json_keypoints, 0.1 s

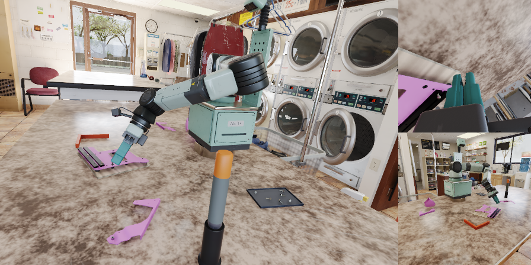R 447 150 62, 55 21 -81, 17 92 36, 5. Camera 500 835 371, -42 -86 -28, -91 41 10
{"arm": {"points": [381.4, 123.8, 159.1, 444.9, 137.9, 57.5, 449.3, 161.3, 66.7]}}

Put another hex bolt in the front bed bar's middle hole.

{"arm": {"points": [402.5, 76.8, 161.9, 468.4, 87.5, 61.7, 469.7, 106.9, 66.6]}}
